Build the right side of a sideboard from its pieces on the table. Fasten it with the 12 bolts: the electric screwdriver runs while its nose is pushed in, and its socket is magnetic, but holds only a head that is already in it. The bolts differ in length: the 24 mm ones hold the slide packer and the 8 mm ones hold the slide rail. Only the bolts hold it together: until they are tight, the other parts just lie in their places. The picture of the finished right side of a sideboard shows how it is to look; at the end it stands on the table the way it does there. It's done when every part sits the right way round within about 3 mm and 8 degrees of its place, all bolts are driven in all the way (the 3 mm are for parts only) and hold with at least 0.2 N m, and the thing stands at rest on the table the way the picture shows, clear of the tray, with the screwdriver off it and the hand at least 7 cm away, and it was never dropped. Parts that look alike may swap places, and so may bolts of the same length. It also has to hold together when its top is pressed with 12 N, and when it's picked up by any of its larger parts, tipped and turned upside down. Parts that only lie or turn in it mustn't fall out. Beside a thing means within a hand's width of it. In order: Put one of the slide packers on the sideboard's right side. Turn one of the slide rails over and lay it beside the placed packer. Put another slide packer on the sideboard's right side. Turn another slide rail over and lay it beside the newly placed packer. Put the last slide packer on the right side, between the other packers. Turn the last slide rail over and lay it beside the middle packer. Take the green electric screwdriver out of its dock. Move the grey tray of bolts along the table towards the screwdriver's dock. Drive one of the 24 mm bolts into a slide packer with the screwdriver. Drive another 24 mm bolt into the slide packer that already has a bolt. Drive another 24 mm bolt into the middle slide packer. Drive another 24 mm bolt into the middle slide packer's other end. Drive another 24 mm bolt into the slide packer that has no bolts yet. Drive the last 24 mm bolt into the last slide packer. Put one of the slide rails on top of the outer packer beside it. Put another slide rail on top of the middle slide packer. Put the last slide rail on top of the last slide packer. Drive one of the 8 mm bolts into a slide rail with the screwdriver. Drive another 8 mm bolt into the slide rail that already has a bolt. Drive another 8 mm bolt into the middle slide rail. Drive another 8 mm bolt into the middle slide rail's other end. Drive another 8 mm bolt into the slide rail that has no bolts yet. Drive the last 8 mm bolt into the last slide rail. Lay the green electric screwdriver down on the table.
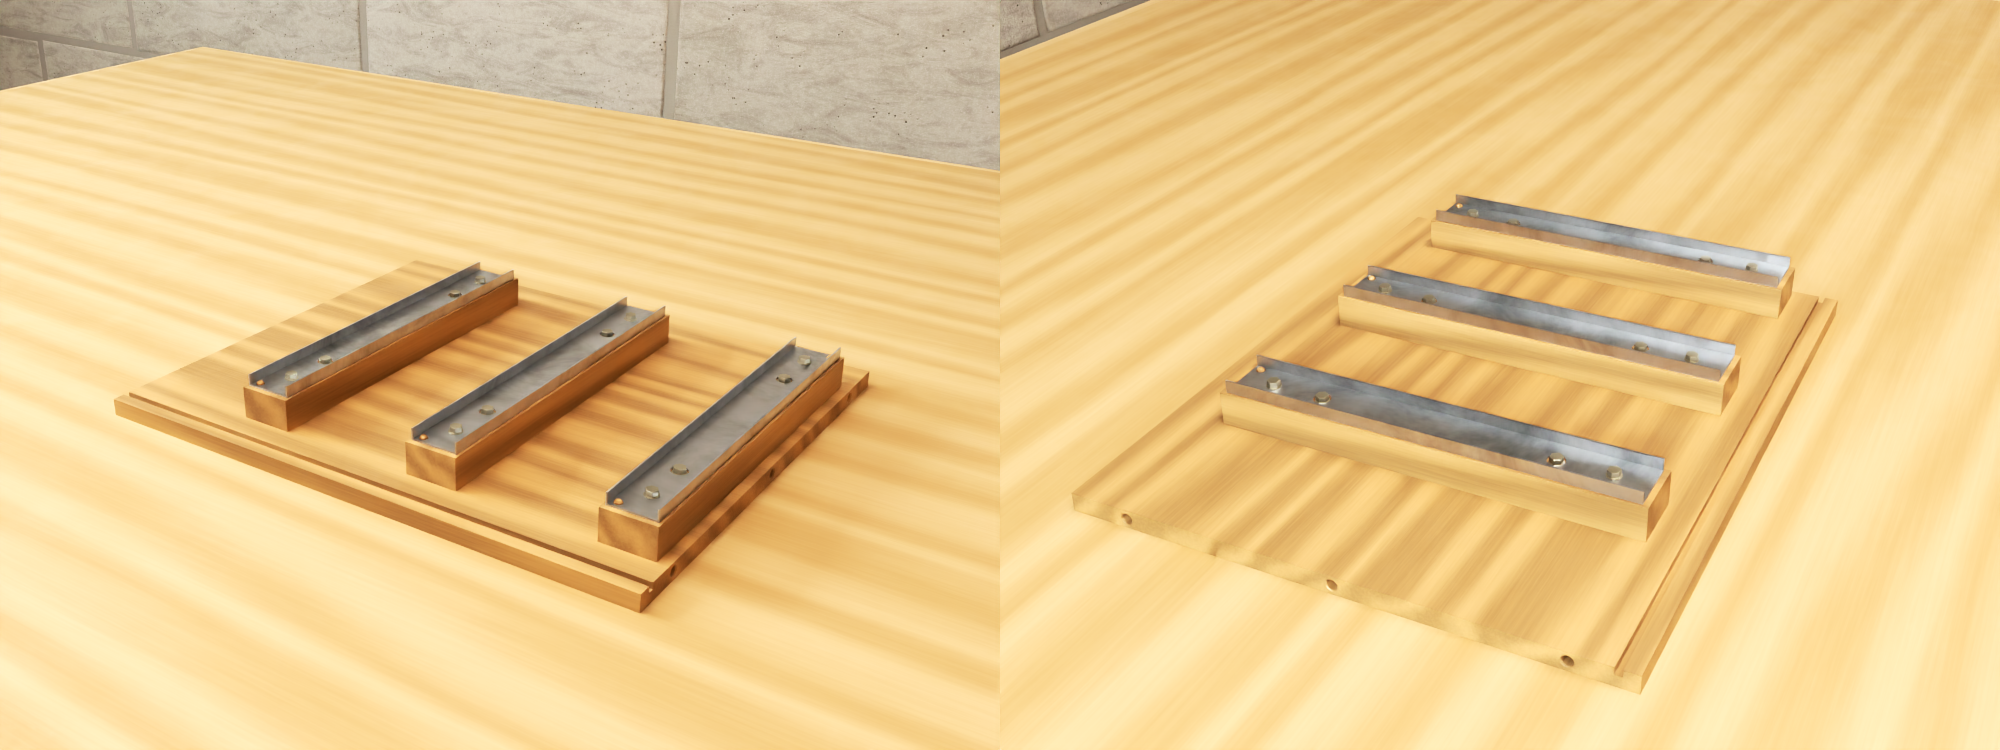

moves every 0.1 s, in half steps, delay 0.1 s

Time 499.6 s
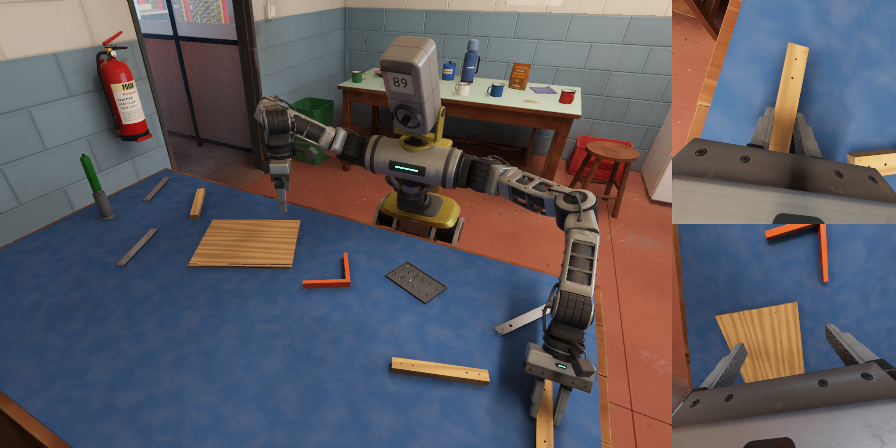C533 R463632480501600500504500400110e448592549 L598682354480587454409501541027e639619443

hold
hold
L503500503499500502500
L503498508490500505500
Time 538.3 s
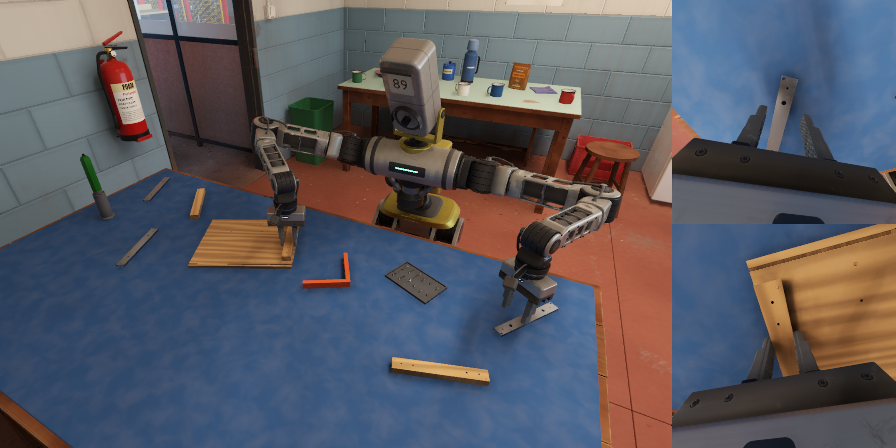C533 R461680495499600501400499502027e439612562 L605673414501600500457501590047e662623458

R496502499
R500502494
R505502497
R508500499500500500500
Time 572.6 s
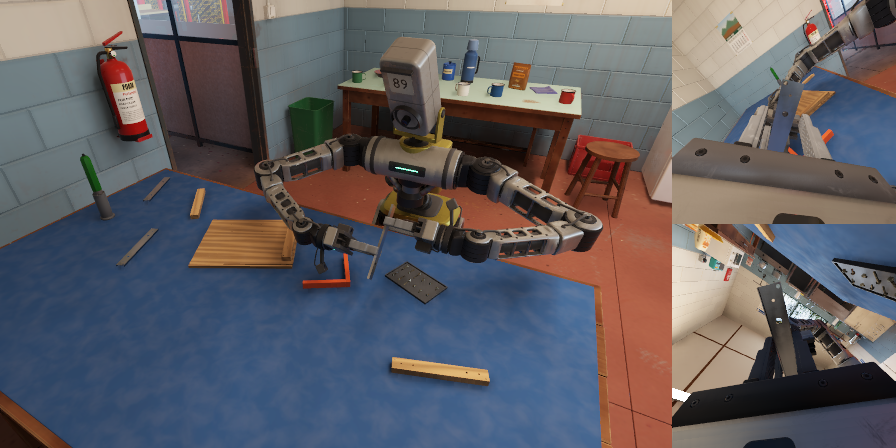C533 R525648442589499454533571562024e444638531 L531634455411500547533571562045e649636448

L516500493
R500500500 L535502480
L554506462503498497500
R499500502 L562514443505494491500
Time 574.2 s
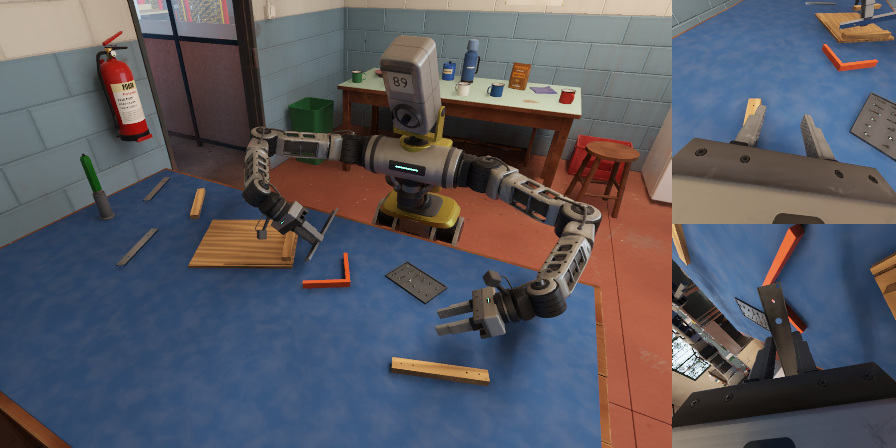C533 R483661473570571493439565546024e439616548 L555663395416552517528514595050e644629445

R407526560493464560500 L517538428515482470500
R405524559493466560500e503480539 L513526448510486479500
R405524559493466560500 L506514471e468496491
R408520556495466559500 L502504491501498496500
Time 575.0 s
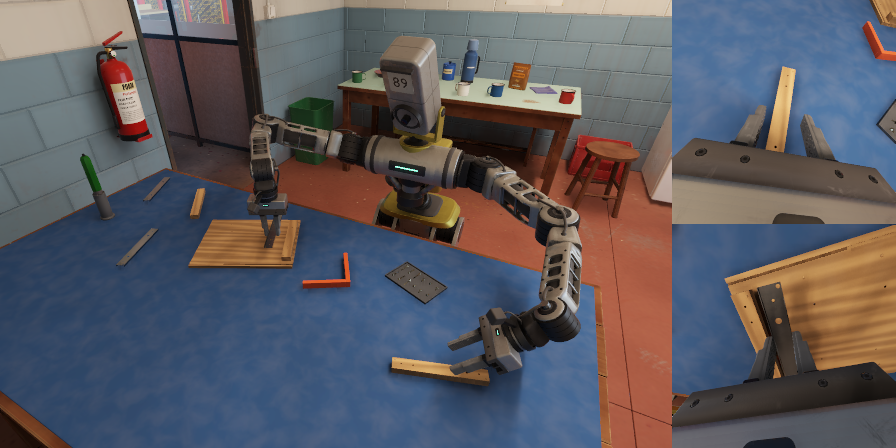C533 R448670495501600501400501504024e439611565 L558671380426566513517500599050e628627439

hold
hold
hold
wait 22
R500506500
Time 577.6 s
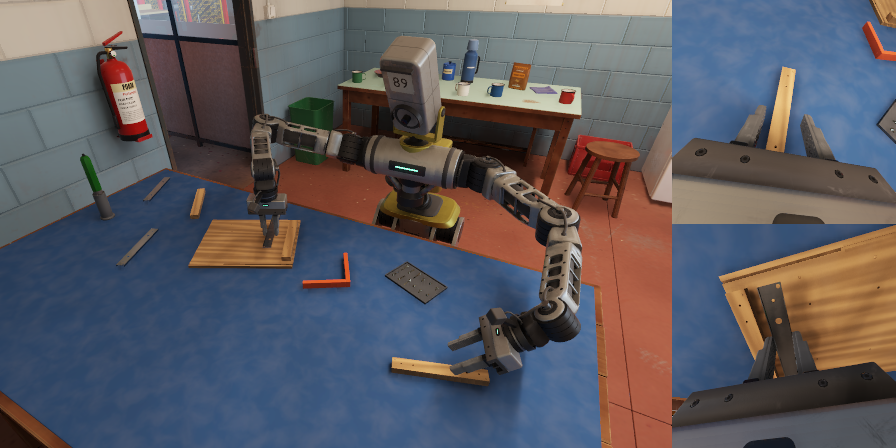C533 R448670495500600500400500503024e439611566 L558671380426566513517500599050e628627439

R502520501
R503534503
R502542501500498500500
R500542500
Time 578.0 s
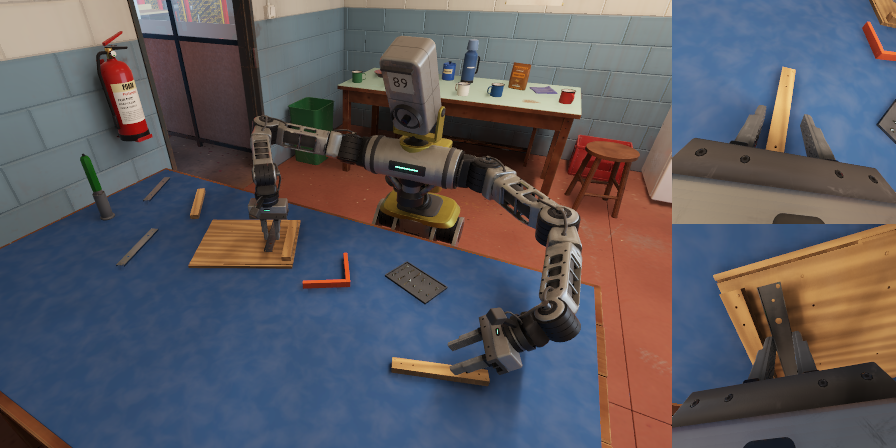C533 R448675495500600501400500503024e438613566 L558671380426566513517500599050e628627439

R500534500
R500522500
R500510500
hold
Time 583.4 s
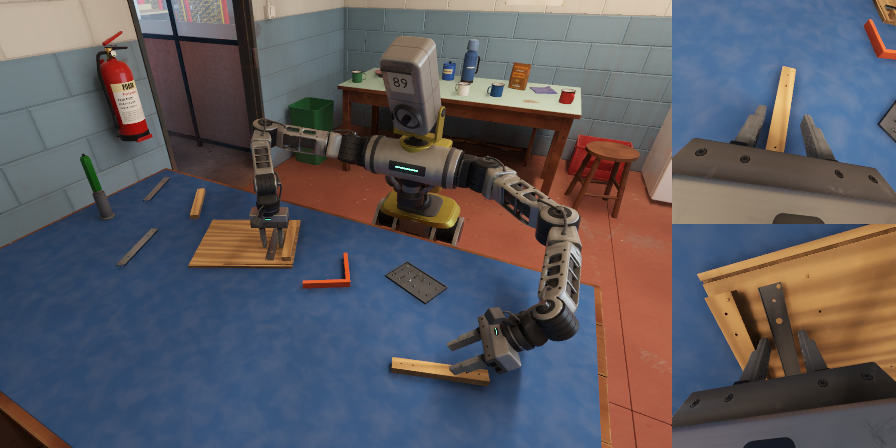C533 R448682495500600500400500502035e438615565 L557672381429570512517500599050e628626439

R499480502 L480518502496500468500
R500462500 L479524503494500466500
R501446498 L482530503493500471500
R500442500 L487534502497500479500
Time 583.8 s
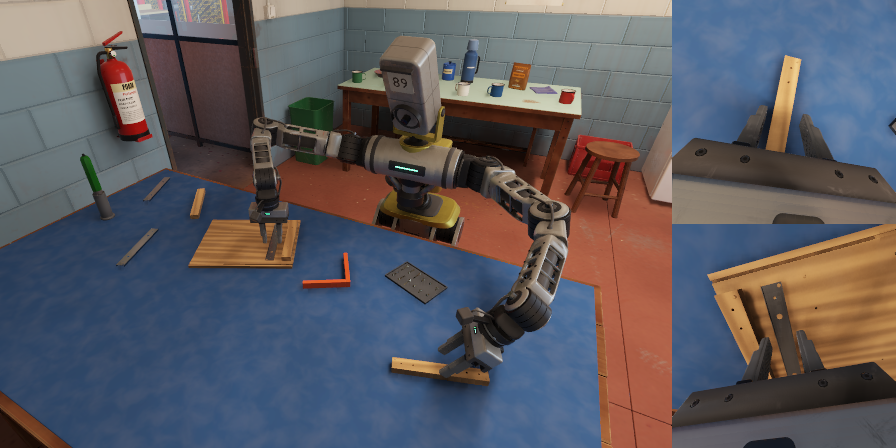C533 R448676495500600500400500502035e438614566 L554676381445583510517500599047e622623437

R500452500e504480501 L494532500498500490500
R500470500 L500528500500500497503
hold
R500498500 L500502500500500500495
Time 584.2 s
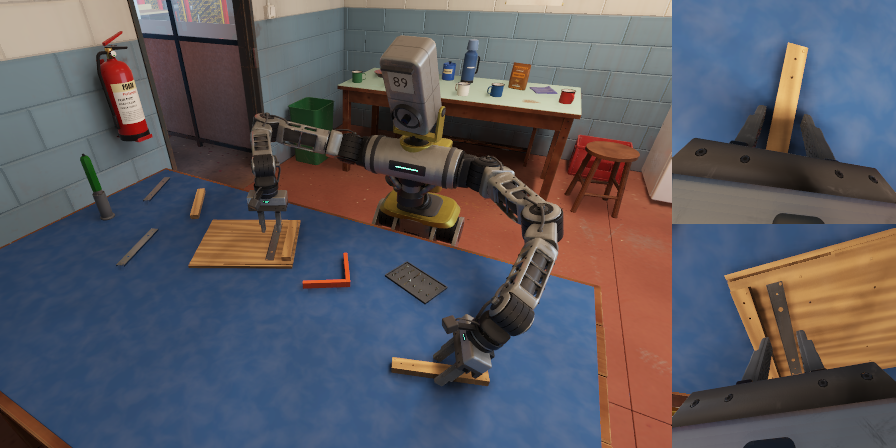C533 R448667495500600500400500502035e439610566 L553682381451587509517499599050e618624437

L500498500499500502486
hold
L500502500500500500500
L500502500501500498464
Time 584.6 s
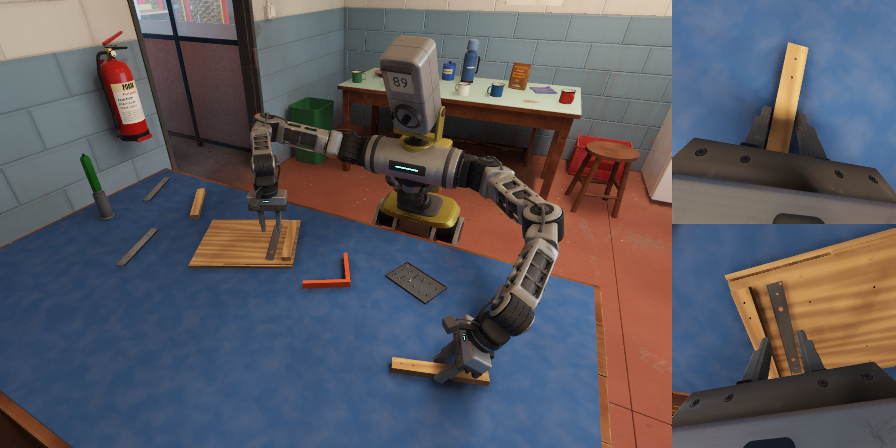C533 R448667495500600500400500502035e439610566 L553682381451587508517500599036e618624437

hold
L500500500500500500500
hold
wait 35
R508490494 L500484500
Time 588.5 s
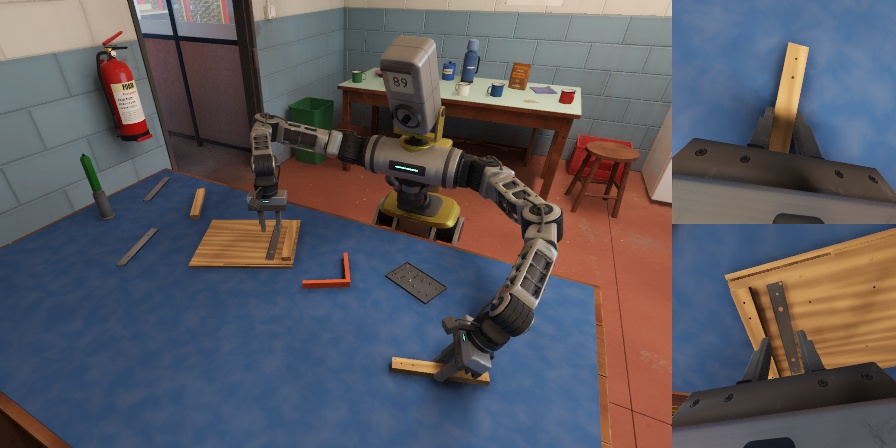C533 R448667495500600500400500502035e439610566 L553682381451587509517500599027e618624437

R520480486 L500462500
R536464473 L504436511
R548452462 L508422528
R553446459 L514430551
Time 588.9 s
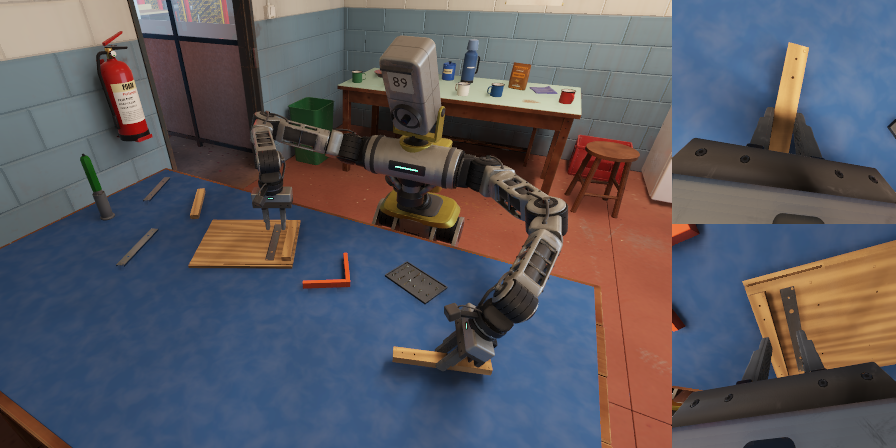C533 R454661491500600500400500502035e439608562 L553672383451587508517500599027e619620437

R555446460 L520448575e577460526
R547456466 L523460588
R535468475e517472467 L523462590
R519484484 L523464590
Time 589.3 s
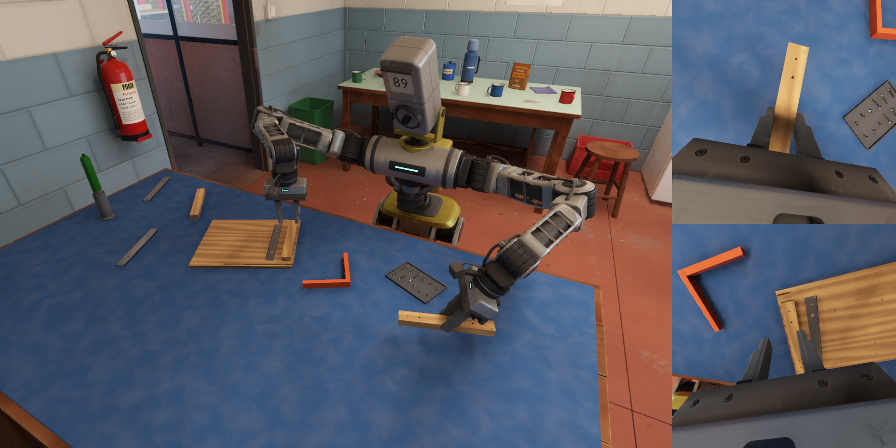C533 R465651483500600501400500502035e443600552 L557661399451587508517501599027e635612443

R505494494 L522462592
L520462591
L521462589
L519470574e539496528
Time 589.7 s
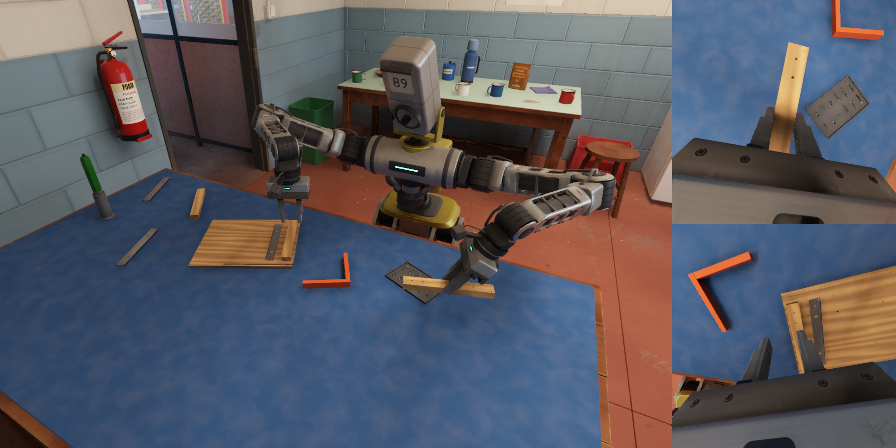C533 R466649481500600501400500502035e444598550 L562653419451587508517501599027e649610451

L513478553
L507488529
L504496511
hold
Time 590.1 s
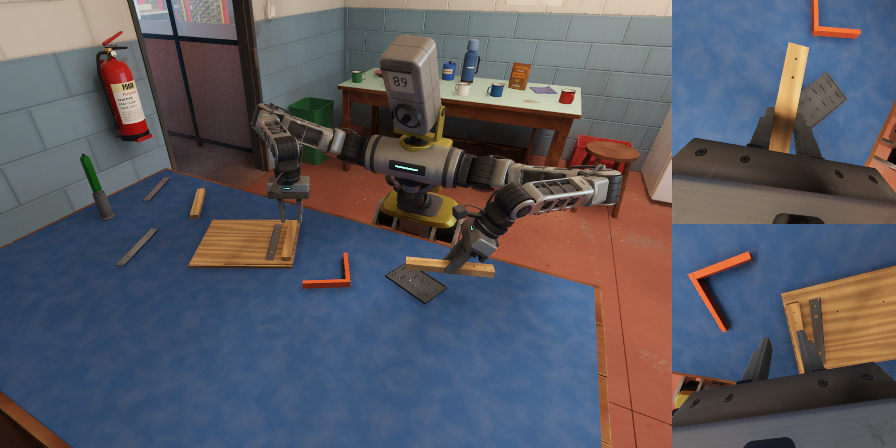C533 R466649481500600501400500502035e444598550 L564649429451587508517500599027e656610455

hold
L498500499
R499500502 L497500500 B498500497
R496500507500502500500 L492500501500502500500 B493500490
R491498516500504500500 L483500501500504500500 B487500481
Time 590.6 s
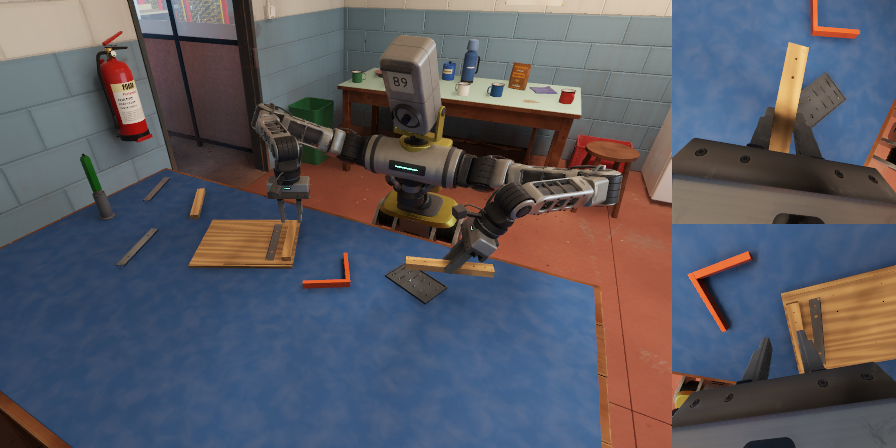C533 R466649482500600501400500502035e444598550 L564649429451587509517500599027e656610455

R485498524500506500500 L475498502500506500500 B481500471
R484500528500508500500 L468500504500508500500 B476501462
R484500531500508500500 L466500506497508500500 B471502455
R485500530500508500500 L471498507499508502500 B466502448
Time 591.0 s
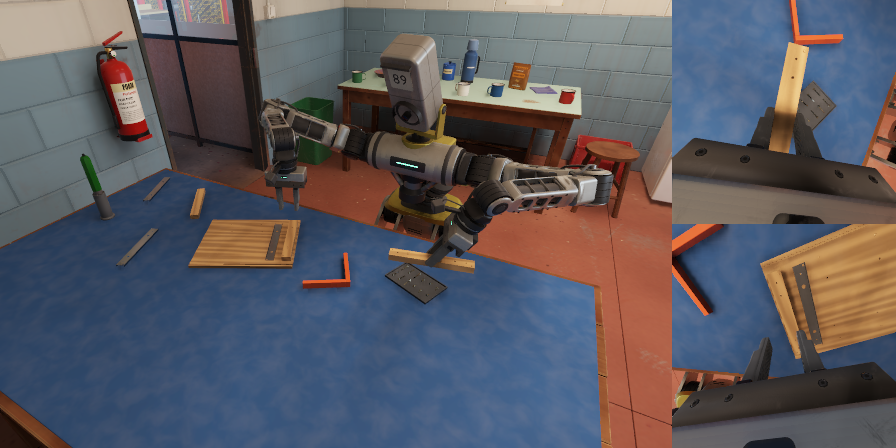C533 R462649502500600501401500515035e448599572 L553649437453587515530499595027e647608452

R489500528500508500500 L472498508500506500500 B461502441
R491500529500506500500 L472498511500506500500 B457502434
R492498528500506500500 L475498510499506502500 B454503429
R495498522 L479500509499504502500 B452503426
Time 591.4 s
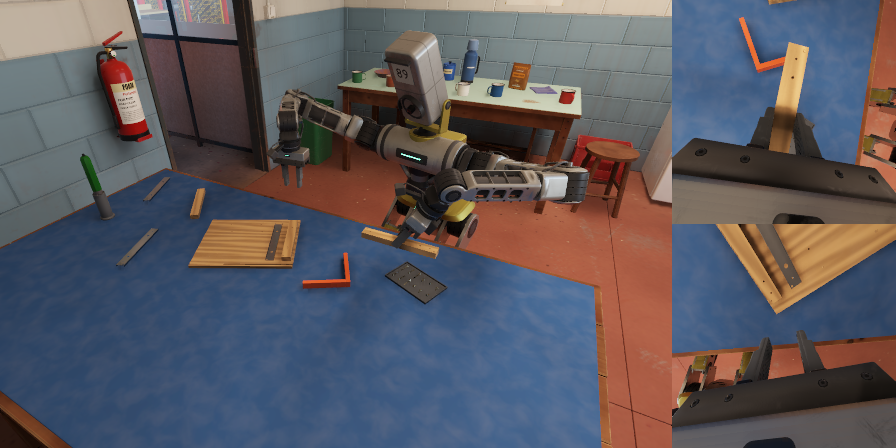C533 R463649542501600500407500538035e464602613 L536649458458587525551500586027e631606452

R497498516500504500500 L485500508500504500500 B450504423
R498500514 L488500508 B449504421
R501500511502502501500 L492498506500502500500 B448504420
R502500507 L495500503 B448504420
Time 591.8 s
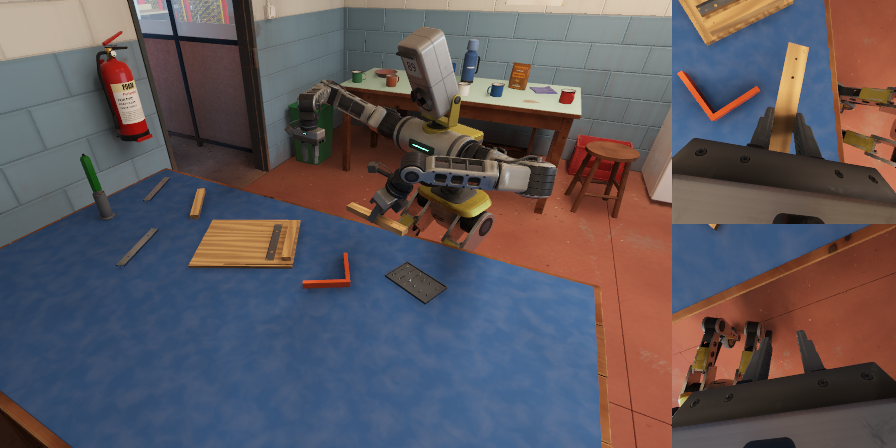C533 R477649589501600500421501561035e496604657 L525649488466587535572500569027e615605458

L499500502 B449504421
R500500497 L501500498 B451504423
R498500493 L505500494 B453503427
R496500489500498500500 L508500491502498501500 B456503431
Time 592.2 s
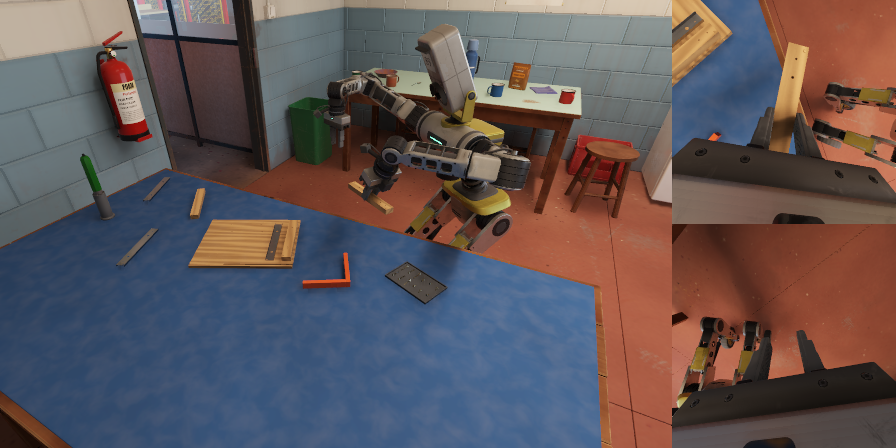C533 R503649628500600500438500578035e537604690 L524649519476587543587500550027e604605468

R495500485500496500500 L509500487502496501500 B459502437
R493500481500496500500 L510500482500496500500 B463502443
R493500478500496500500 L510500479500496500500 B468501450
R490500475500494500500 L509500477500494500500 B473501457
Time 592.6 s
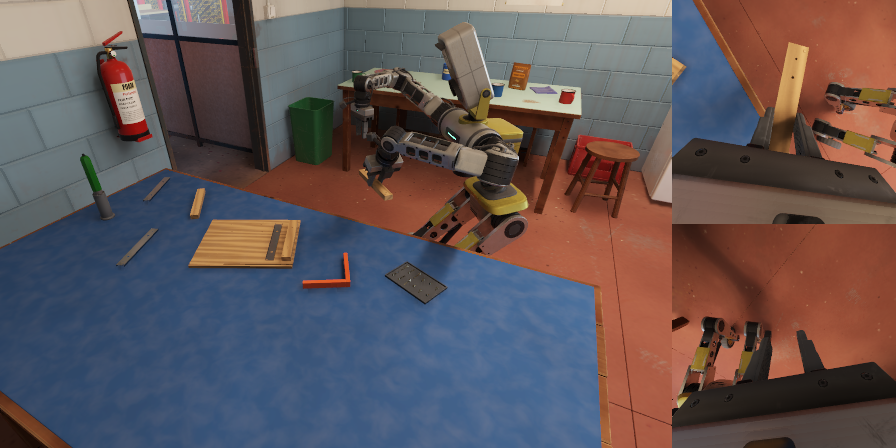C533 R528649651500600500453500588035e574603706 L531649540483587547594500534027e601606475

R487500476501494498500 L512500474500494500500e525500490 B478501465
R485500474501492498500 L513500472500494500500 B483501474
R483500470500492500500 L513500469500492500500 B489500484
R482500469500492500500e480484477 L513502469500492497500 B495500493
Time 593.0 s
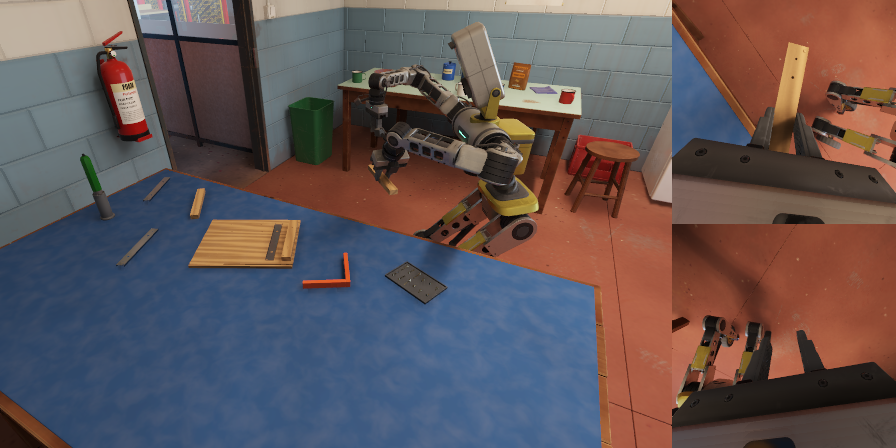C533 R542649659501600501458500591035e592601709 L538648547486587548596501527027e603607477

R484500473500494500500 L512500474501492498500 B502500494
R492500485500496500500 L505500485500496500500 B510500486
R502502507498502499500 L496502507498502499500 B518499474
R512502526498506499500 L488502526498508499500 B525499462
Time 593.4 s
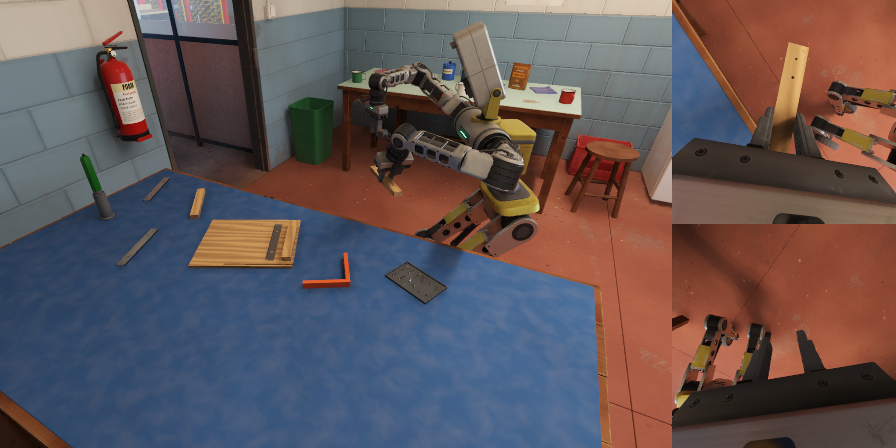C533 R541649656501600501457500590035e591598707 L538648545485587548596500529027e604609476

R520500532500508500500 L484500534500510500500 B532498451
R522500529500510500500 L484498534500508500500 B537498442
R522502527500510500500 L487500534500508500500 B542498435
R522502521500508500500 L492500528502508501500 B546497430
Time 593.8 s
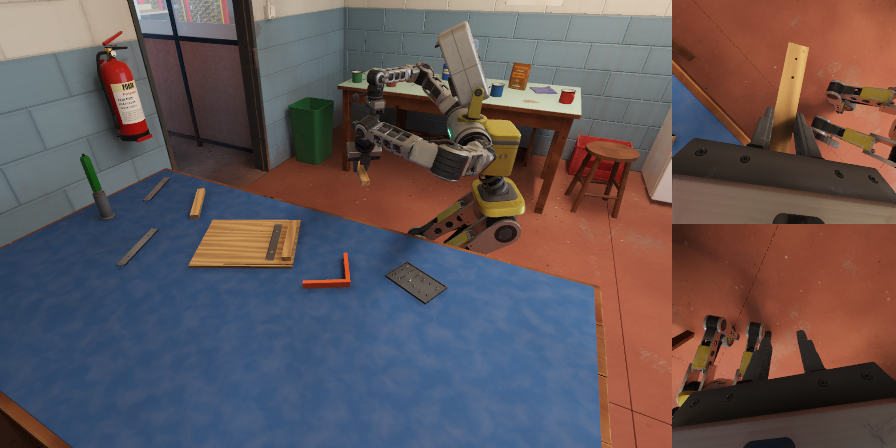C533 R541649677501600500476500597035e599601719 L516648568496587549600500509027e568607489

R517500514500506500500 L496500523502506501500 B549497426
R514500512500504500500 L499500520500504500500 B550496424
R511500509 L500500513 B549496424
B548496426
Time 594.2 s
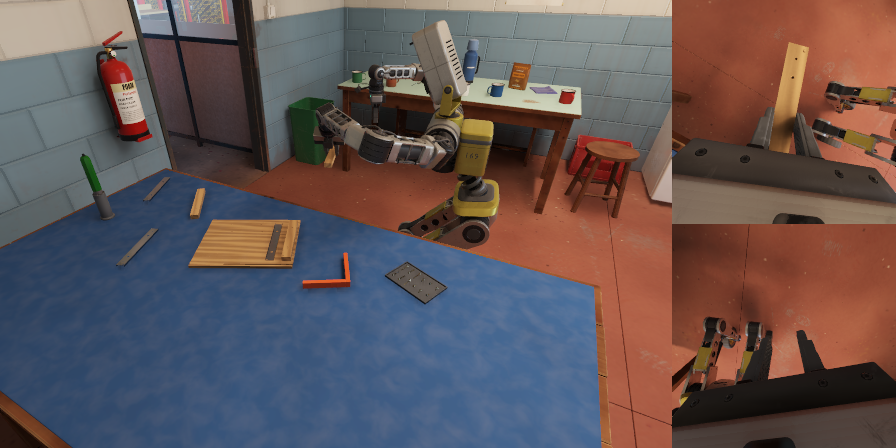C533 R545649703501600500503500600035e612603730 L492649605509587549598500482027e521605515

R498500499 L500498497 B545497430
R491498495 L498498490502498501500 B542498436
R485498493500496500500 L499498483502496501500 B537498443
R481500492500494500500 L498500477500494500500 B531498452
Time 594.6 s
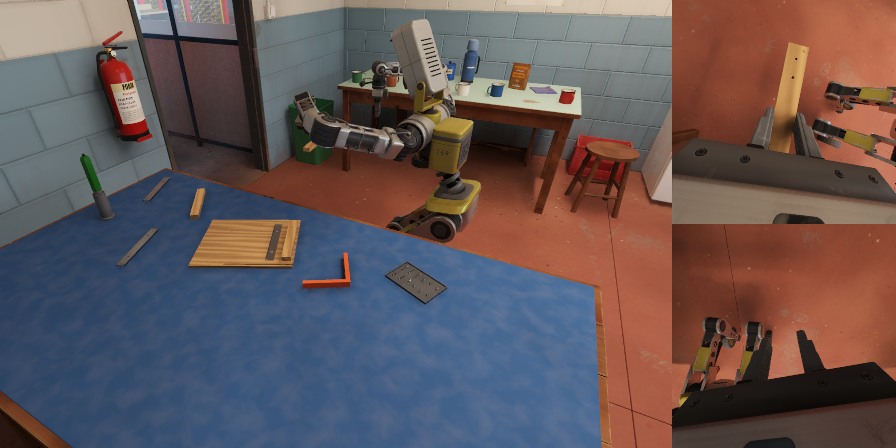C533 R550649725501600499524500597035e621603736 L477649640519587546592500462027e487606546

R475500492500494500500 L496500473500494500500 B524499462
R469498490500492500500 L493498468500492500500 B517500474
R464498487500490500500 L488500461500490500500 B509500486
R461500488500490500500 L487498460500490500500e514506462 B503500497
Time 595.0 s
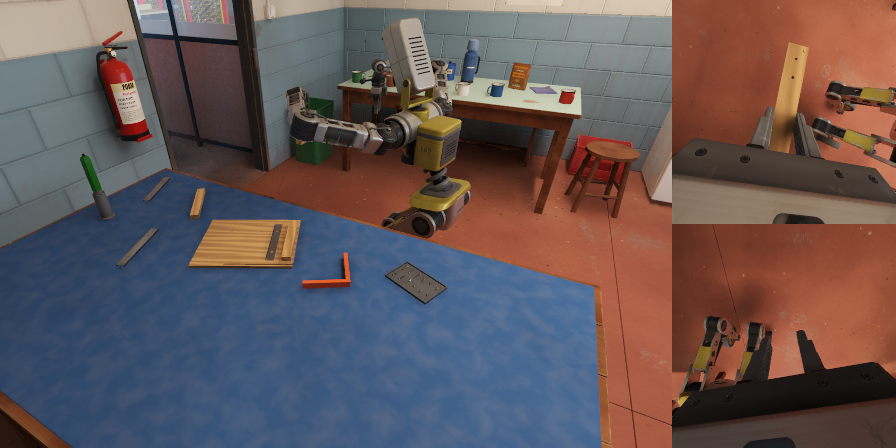C533 R549649734501600499531501595035e621601739 L471649656522587544589500455027e472607560

R462500486500490500500 L491498461500490500500 B503500506
R466500487500490500500e465484494 L491500464500490500500 B508500513
R469500490500492500500 L490502468498492499500 B514500520
R472500489502494501500 L492500472498494499500 B519501527
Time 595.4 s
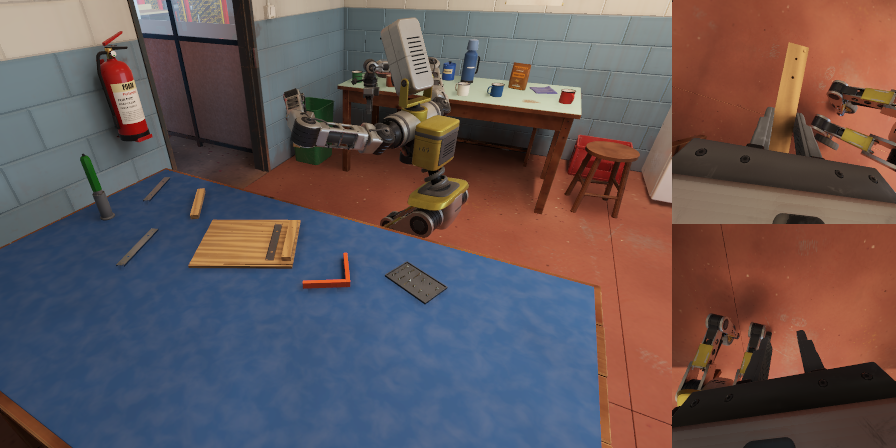C533 R538649732501600499522501597035e609598740 L467648647518587547593501464027e474610552

R475500489502494501500 L495500475500494500500 B523501535
R475500489500494500500 L496500473500494500500 B527501541
R478500489500494500500 L498500475500494500500 B530501547
R479502490500494500500 L500500479500494500500 B534502553
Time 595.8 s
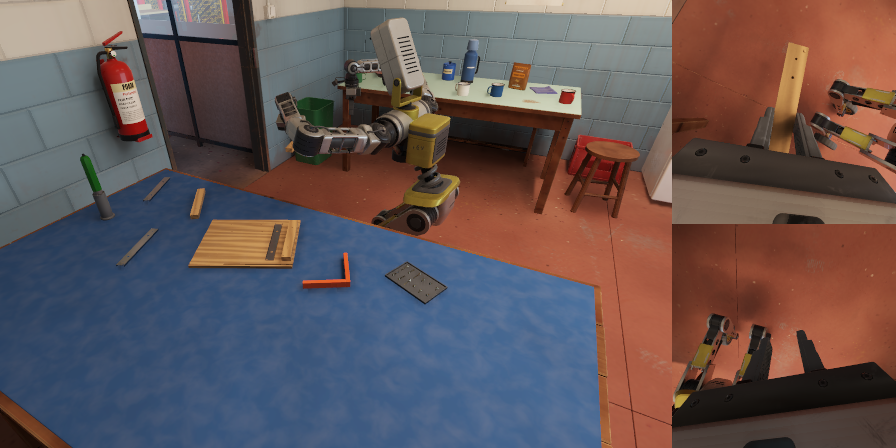C533 R514649730501600500507500600035e584597746 L456648635511587549598500478027e476613542

R481500489500494500500 L500500479500494500500 B538502558
R482500487500494500500 L500500479 B541502563
R486500488500494500500 L501500483498496499500 B543503568
R486500488500496500500 L503500484 B546503572
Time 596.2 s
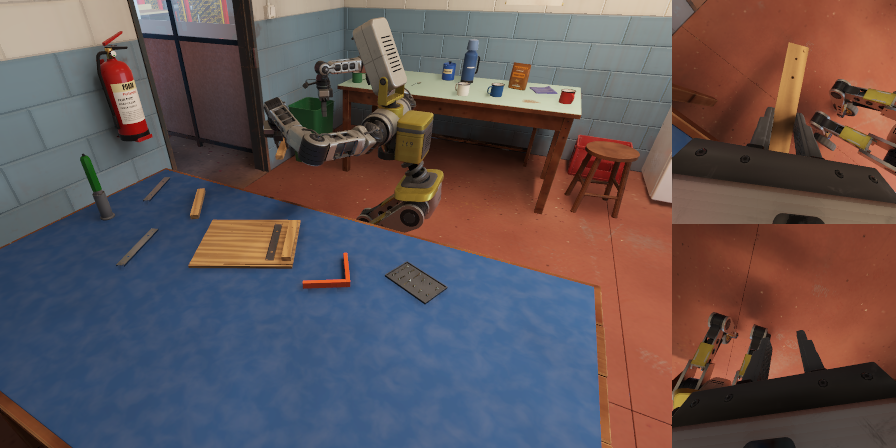C533 R479649723501600500485500599035e544596752 L443648617500587550600500500027e482616531

R488500490500496500500 L505500485500496500500 B548503575
R491500489 L505500488500496500500 B550504578
R495500490500498500500 L505500488 B551504580
R495500490500498500500 L503502490500498500500 B552504582
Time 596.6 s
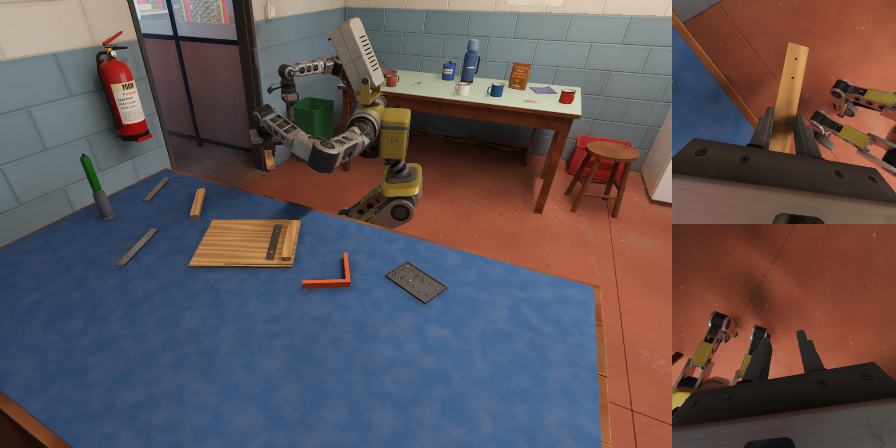C533 R439649705501600500460500592035e495596749 L431648594487587548597500526027e490618520

R497500495 L504500495 B553504582
R498500496 L503500497 B553504582
B553504582
L501500498 B552504582
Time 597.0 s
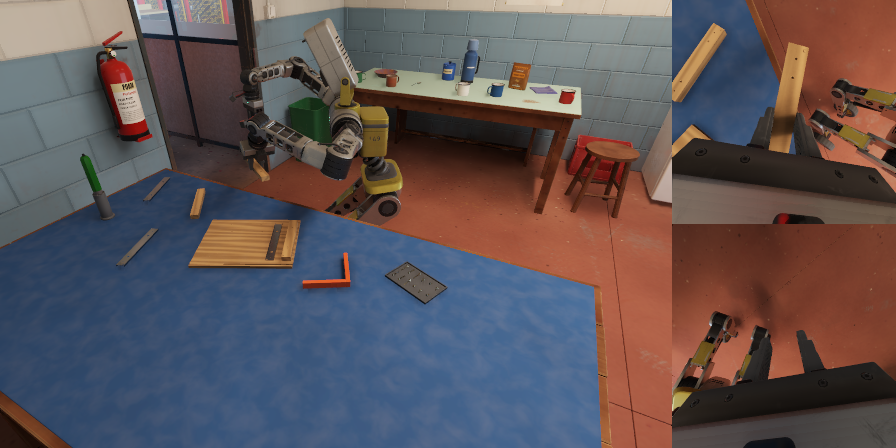C533 R402649677501600500438501578035e445596734 L424649568475587543587500550027e500619513

L500500500 B551504580
R500498503 L499500502 B549504577
R502500507 L495500503 B548503574
R502500510499502502500 L492498506500502500500 B546503571
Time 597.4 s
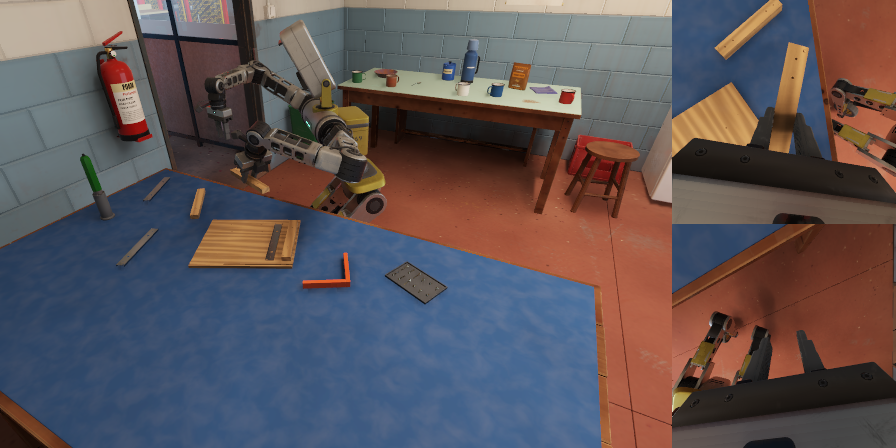C533 R375649644501600501421501561035e402596710 L423649544466587536572500569027e510619508

R501500511 L491498508 B543503567
R500498513500504500500 L490500505500504500500 B539502562
R500498516 L488500505 B536502557
R499500517500504500500 L485498508500504500500 B533501552
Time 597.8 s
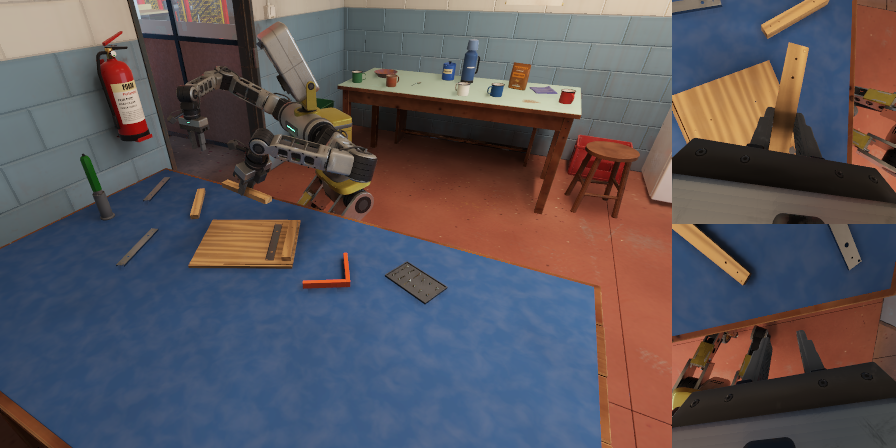C533 R358649613501600501411501545035e372596684 L424649524460587529558500582027e517618506

R499500517500504500500 L484498507500504500500 B530501546
R496500520500506500500 L482500509500506500500 B525501539
R496500523500506500500 L481500507499506502500 B521501533
R496500523500506500500 L479498506499506502500 B516500526
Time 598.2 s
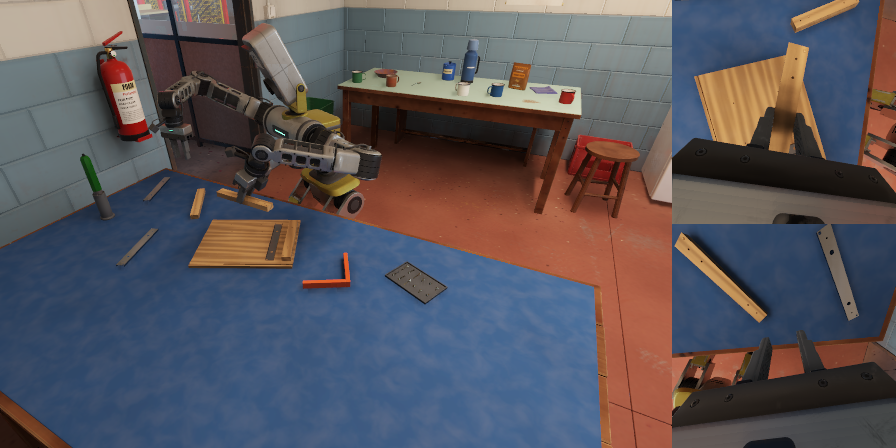C533 R350649593501600501406501535035e355597665 L425649511457587524548500588027e520615504

R495500525500506500500 L478498507500506500500 B512500519
R494500526500506500500 L475500510500506500500 B508500511
R495498525500506500500 L475500510500506500500e477480496 B503500505
R495500525500506500500e503498524 L477500509500506500500
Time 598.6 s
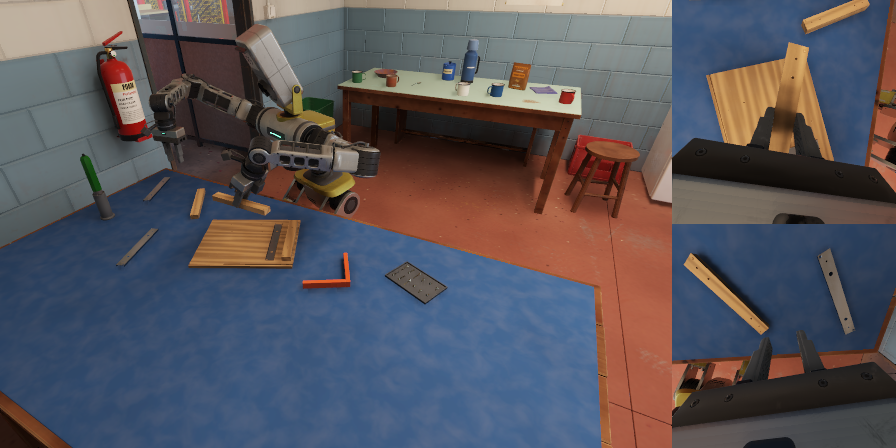C533 R346649587501600501406501533035e348598659 L423649507456587523547500588027e518613502

R496500520500504500500 L484498507
R498500512500504500500 L489500504500502500500
hold
hold
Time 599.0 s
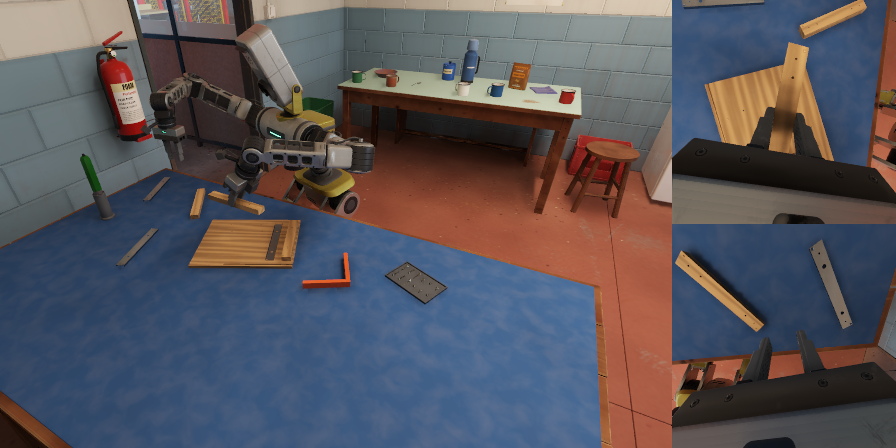C533 R345649591501600501407501536035e348598663 L419649508457587525550500587027e514609502

hold
hold
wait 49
L498502499500504500500
L496510499500516500500
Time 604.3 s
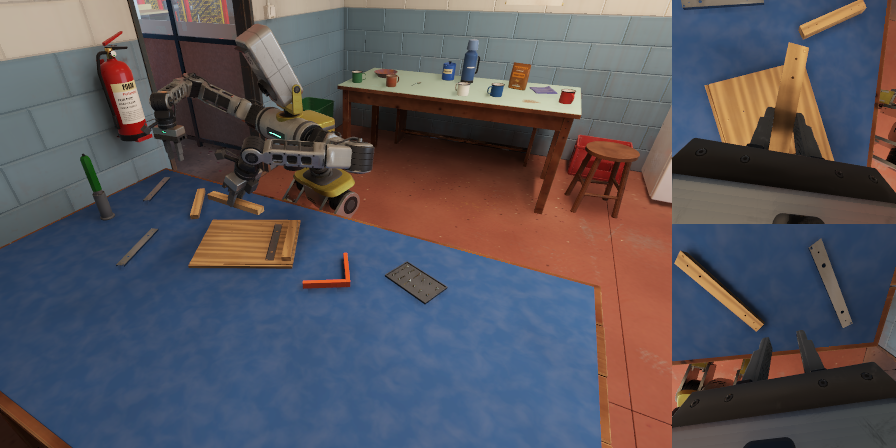C533 R345649591501600501407501537035e348598663 L419649508457587525550500587027e514609502

L491518498500530500500
L484526497500544500500
L483534496500552500500
L481538494500556500500
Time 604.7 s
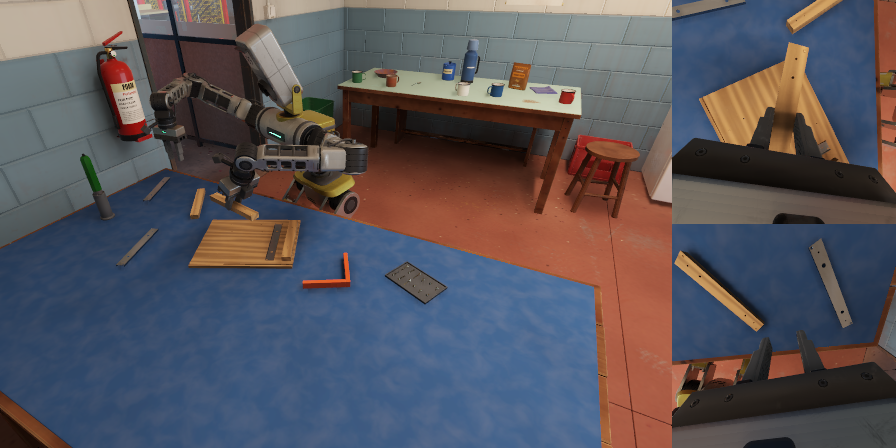C533 R345649591501600501407501537035e348598663 L417652508464587533567500574027e508610500

L482536493500558500500
L482536493499558502500e430504493
L482536493499556502500
L484534491500556500500
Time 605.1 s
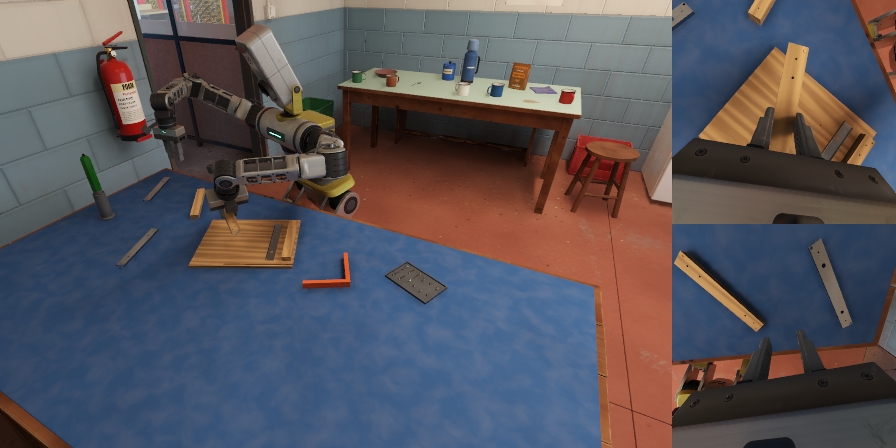C533 R345649591501600501407500537035e348598663 L413661506481587546592500538027e494611497

L487530491500550500500
L490524494500538500500
L493516496499524502500
hold
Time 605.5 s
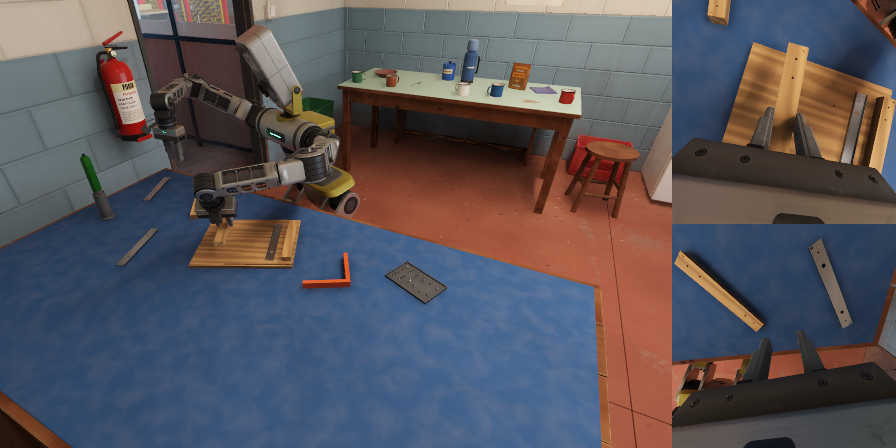C533 R345649591501600501407501537035e348598663 L410667504499587550600499503027e480614497

L501500498500502500500
hold
L500500500
hold
